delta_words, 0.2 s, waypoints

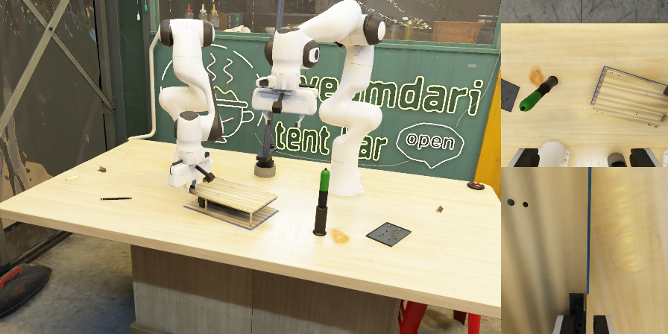R -205 633 1479, 0 100 0, -55 0 -83, 16. L 114 329 1319, 0 100 0, -96 0 29, 80. Camera 717, 1 34 94, 100 -3 0

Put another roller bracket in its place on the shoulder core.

R up 1 L right 1
